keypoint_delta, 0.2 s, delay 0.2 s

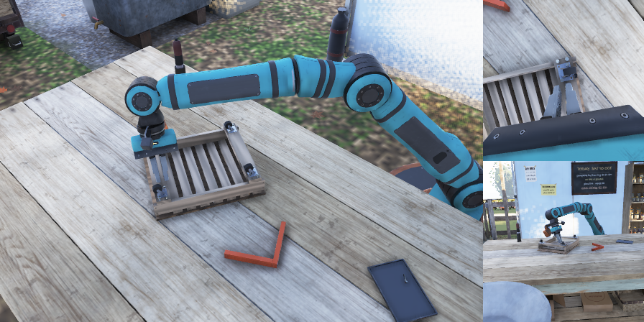R -226 795 802, 9 95 -28, -95 0 -30, 10. Base. Camera 889, -1 68 73, 100 1 0

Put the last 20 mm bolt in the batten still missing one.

R507485494498501505498501505 B500500500
